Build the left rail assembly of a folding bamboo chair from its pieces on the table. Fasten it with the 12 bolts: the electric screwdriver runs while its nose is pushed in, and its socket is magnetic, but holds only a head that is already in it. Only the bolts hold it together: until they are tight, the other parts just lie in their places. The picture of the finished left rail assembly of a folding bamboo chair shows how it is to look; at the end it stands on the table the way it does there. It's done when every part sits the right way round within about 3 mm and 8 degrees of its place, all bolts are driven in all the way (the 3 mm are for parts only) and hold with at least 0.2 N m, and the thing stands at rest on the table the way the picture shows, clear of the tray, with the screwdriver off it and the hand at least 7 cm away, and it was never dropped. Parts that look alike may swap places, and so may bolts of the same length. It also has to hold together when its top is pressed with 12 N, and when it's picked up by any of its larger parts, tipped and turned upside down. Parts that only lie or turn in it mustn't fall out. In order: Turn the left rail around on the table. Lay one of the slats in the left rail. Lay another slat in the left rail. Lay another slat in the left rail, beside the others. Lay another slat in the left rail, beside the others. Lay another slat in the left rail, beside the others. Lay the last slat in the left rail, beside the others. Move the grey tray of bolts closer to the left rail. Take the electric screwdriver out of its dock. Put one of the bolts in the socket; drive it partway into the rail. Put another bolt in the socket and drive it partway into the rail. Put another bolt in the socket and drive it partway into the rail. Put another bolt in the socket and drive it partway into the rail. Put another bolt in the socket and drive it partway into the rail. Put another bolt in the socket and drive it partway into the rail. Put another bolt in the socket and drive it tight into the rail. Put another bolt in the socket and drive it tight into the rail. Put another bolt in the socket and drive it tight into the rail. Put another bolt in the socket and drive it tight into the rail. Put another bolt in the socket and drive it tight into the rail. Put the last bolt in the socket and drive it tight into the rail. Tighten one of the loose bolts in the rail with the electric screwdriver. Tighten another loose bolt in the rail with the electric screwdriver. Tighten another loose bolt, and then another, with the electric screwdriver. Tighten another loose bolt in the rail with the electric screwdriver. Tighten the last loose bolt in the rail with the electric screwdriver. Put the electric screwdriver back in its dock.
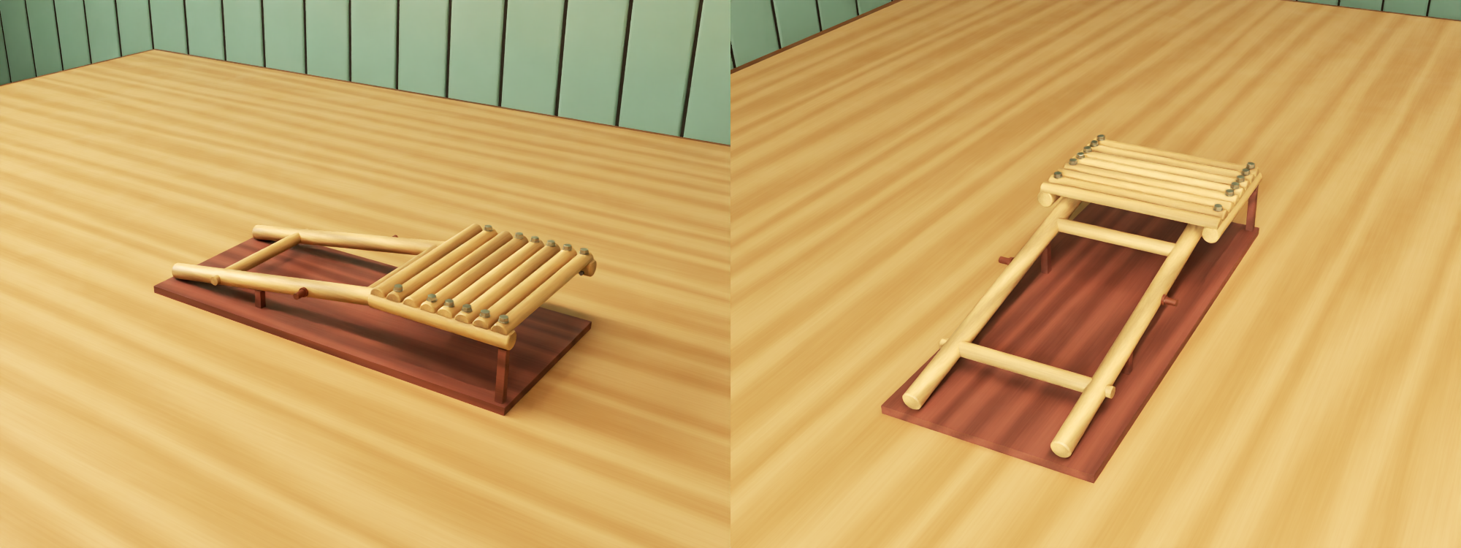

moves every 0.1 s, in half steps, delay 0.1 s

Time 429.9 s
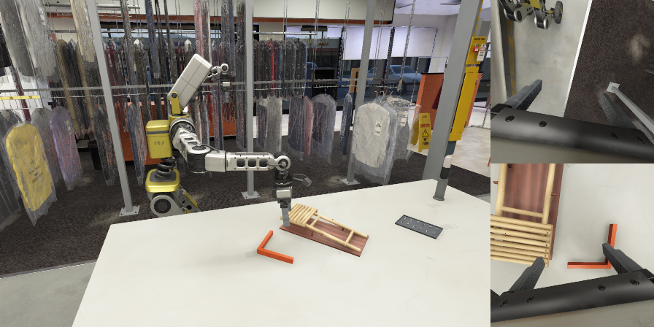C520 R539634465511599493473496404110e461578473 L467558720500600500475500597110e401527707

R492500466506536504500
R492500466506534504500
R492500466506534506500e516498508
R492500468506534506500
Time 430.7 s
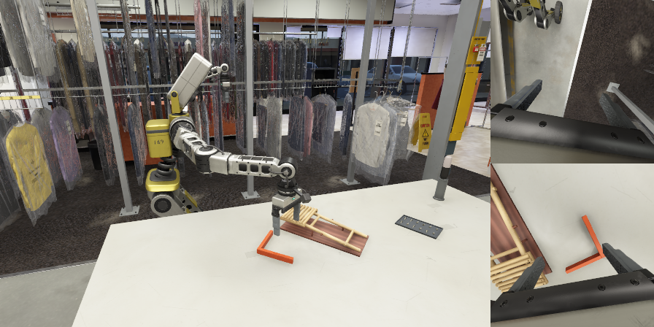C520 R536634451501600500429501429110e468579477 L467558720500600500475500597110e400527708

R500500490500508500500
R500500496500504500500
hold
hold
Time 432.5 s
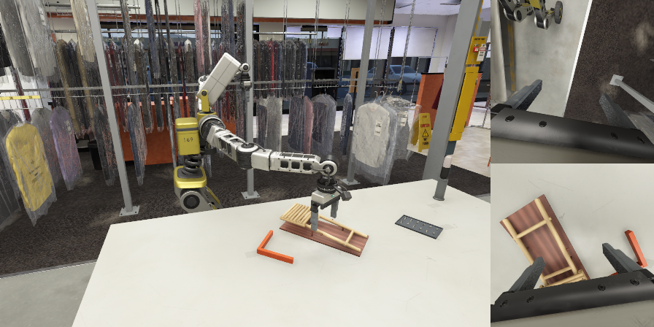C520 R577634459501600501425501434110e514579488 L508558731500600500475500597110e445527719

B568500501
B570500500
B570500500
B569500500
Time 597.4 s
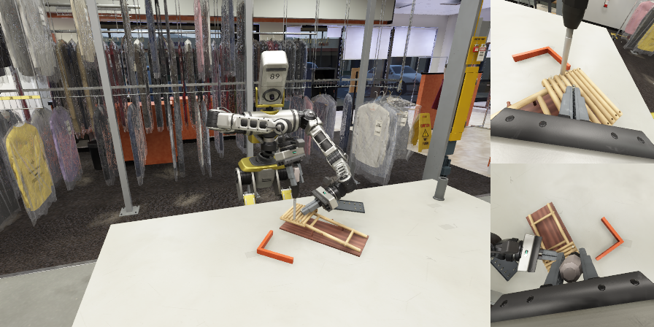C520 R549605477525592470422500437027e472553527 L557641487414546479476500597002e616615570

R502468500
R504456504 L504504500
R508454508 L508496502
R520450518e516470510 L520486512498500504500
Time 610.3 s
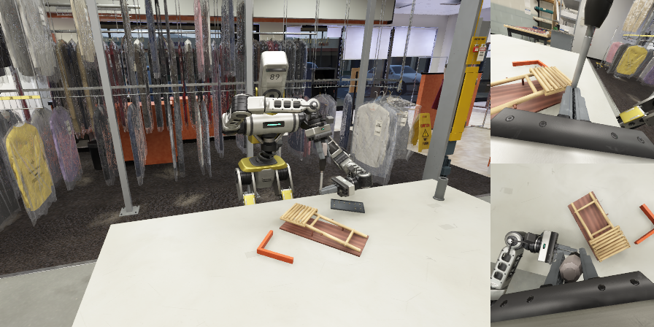C520 R584592513525592470422501437027e498540534 L582632515404515476476500597003e634626601

R500494500
R500492500 L500496500500500502504
R500494500 L500498500500500502504
R500496500
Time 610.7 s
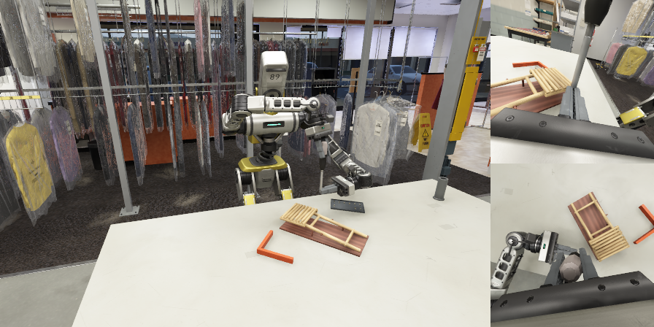C520 R584590513525592470422501437028e498540534 L582631515404514476476500597002e634626601

hold
hold
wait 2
R500496500
hold
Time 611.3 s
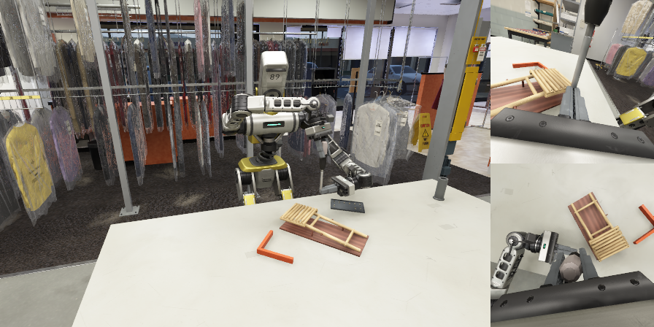C520 R584590513525592470422501437028e498540534 L582631515404513476476500597001e634626601

hold
hold
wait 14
L500504502500500498515
L500504502500500498512
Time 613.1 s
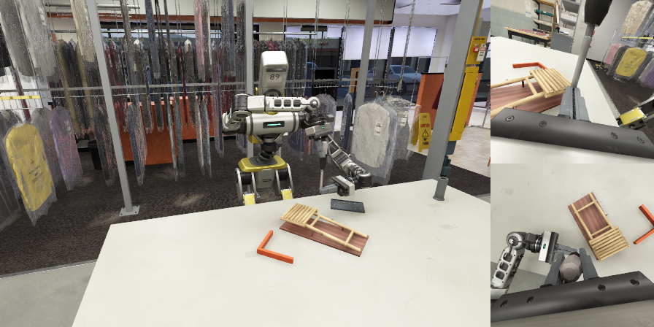C520 R584590513525592470422501437028e498540534 L582631515404513476476500597002e634626601

hold
hold
L502498500
L510496502
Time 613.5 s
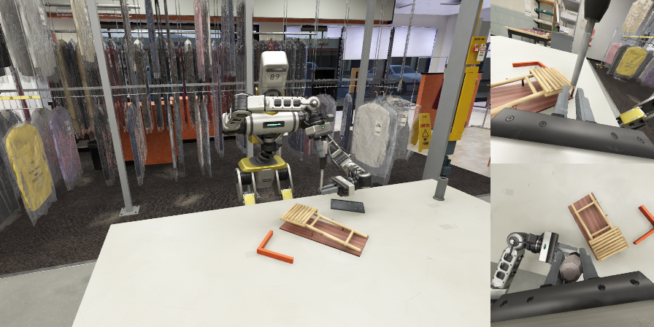C520 R584590513525592470422501437028e498540534 L582632515404514476476500597014e634626601

L518494506502500498500
L528496510506500494500
R498500500 L536496514512498490495
R492500494 L540500518522494480500
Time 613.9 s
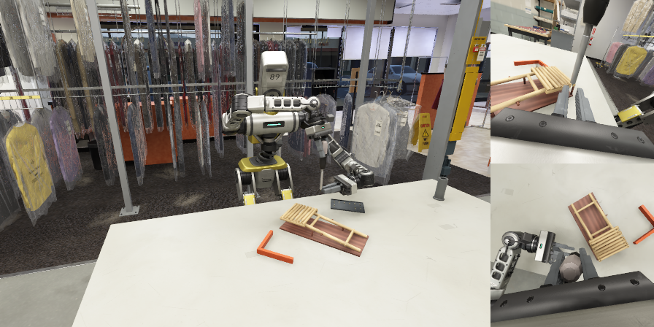C520 R584590513525592470422501437028e498540534 L586631517404516476476499597014e637625602

R482500486 L538502522530492472500
R470500474e472498494 L536500526538490464500
R456502462 L536500530544486458500
R442502450 L538504530544480456500
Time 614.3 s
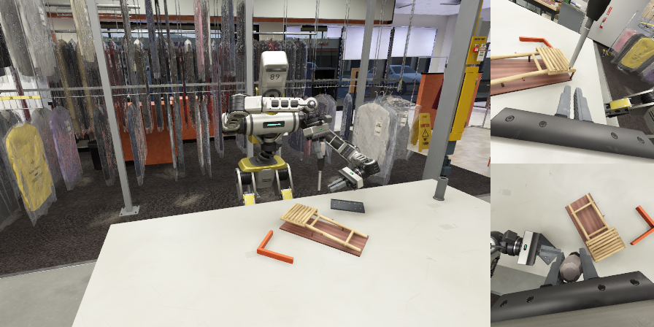C520 R579590508525592470422501437028e492540532 L595631522414545477466480592008e649612607

R434506440 L538508528542478456500
R430506436 L538514528540476454500
R430506436e448514494 L540522530538472454500
R436508442 L540530528534468454500
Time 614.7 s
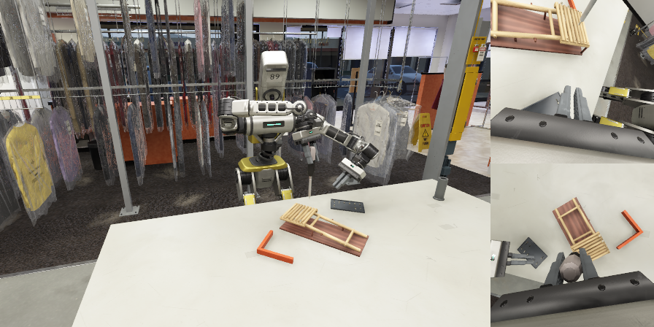C520 R566592497525592470422501437028e482543530 L603633528435574483445470577008e653604607

R442512448 L540536526530466452500
R448518454 L542538526528466450500
R456522460 L542536526524466452500
R468520470e482510498 L536530524518468458500
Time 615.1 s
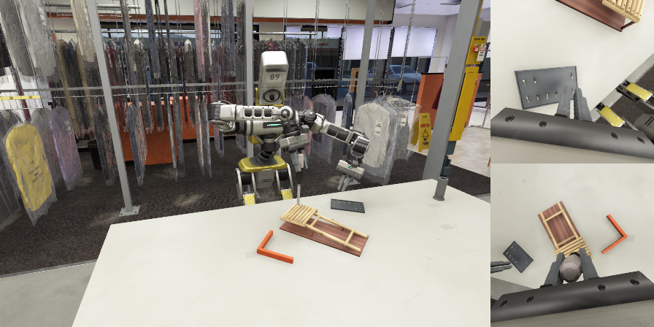C520 R553595484525592470422501437028e472548529 L612640534470595491418479553008e655600605

R476518478 L528524522514474466500
R484510484 L520516516510482476500
R488506490 L510510510506490484500
L504504506
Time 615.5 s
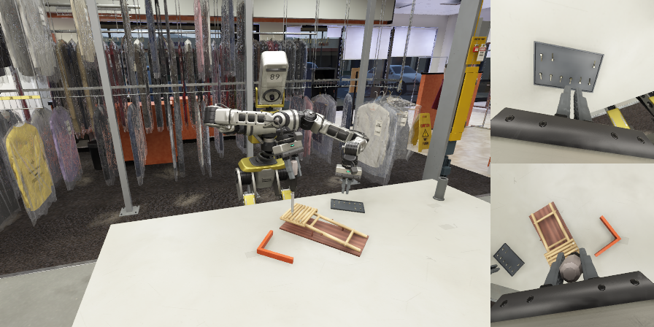C520 R547599478525592470422501437028e469550528 L619646539498600499405499533008e654600602

hold
L500500500500500500500
hold
hold
R500498500
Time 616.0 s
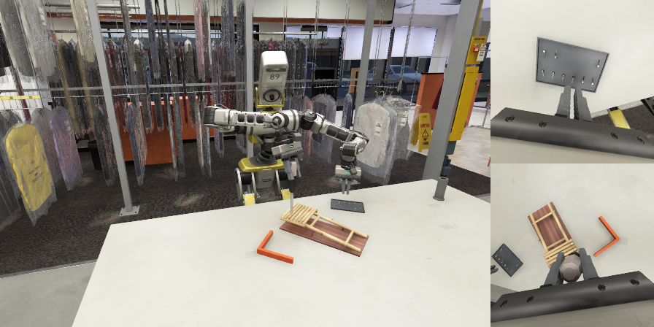C520 R546599478525592470422501437028e469550528 L619646539501600500405501532008e654600602

hold
hold
hold
hold
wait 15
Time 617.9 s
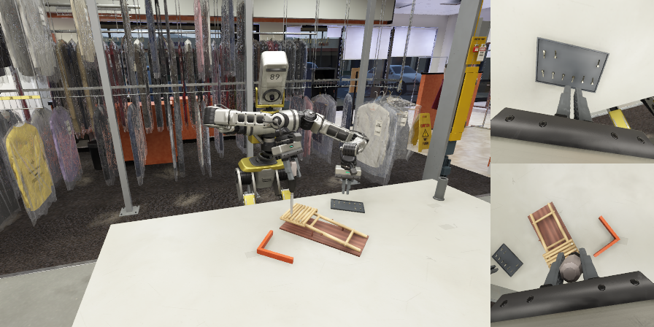C520 R546599478525592470422501437028e469550528 L619646539500600500405500532008e654600602

hold
hold
hold
hold
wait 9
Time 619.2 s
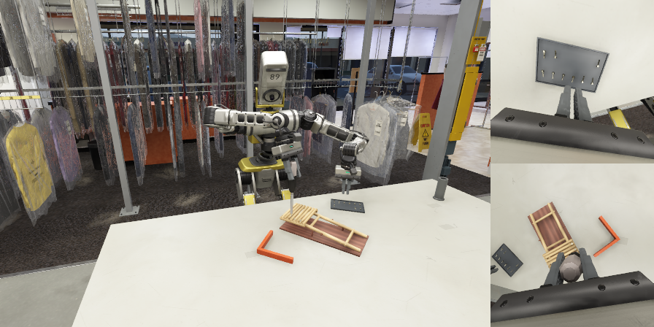C520 R546599478525592470422501437028e469550528 L619646539500600500405500532008e654600602

hold
hold
hold
hold
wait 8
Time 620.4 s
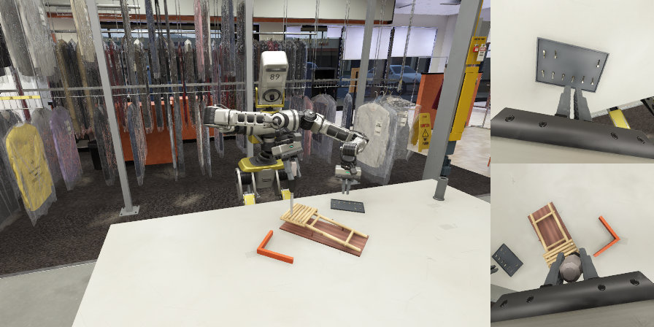C520 R546599478525592470422501437028e469550528 L619646539500600500405500532008e654600602

L500502500
R500502500 L500512502
R500504500 L500528502
R500506500 L500542500
R500508500 L500550500
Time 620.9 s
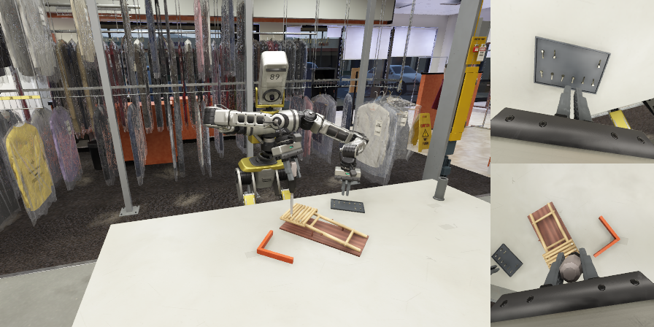C520 R546600478525592470422501437028e469551528 L619649540500600500405500532008e654601603

R500508500 L500540500
R498506500 L500524500
R498504500 L500514500
R500504500 L500508500
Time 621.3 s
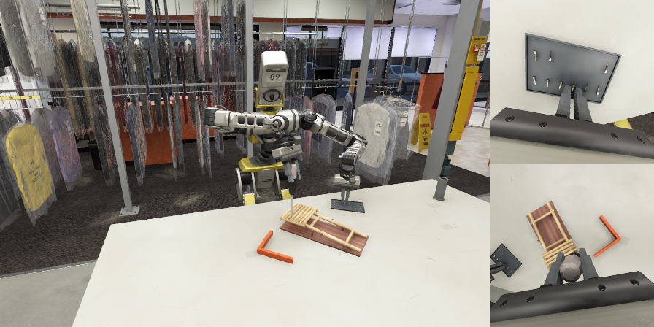C520 R546602478525592470422501437028e469552528 L619658540500600500405500532008e653603603

R502504500
hold
R500500500
L500504500500498500497
